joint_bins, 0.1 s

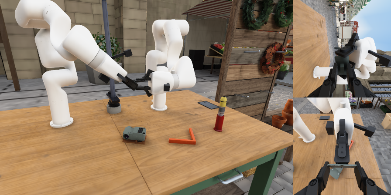R joints 26 -16 -2 133 60 55 -100, 420 -21 309, 0 78 -63, 100 0 0, 58. L joints -19 -4 29 142 98 86 -49, 420 24 302, -2 -100 0, -1 0 100, 22. Camera 1054 -230 480, -86 39 -33, 41 91 3

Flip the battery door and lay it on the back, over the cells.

128 128 128 128 128 128 128 143 128 128 128 128 128 128 128 0
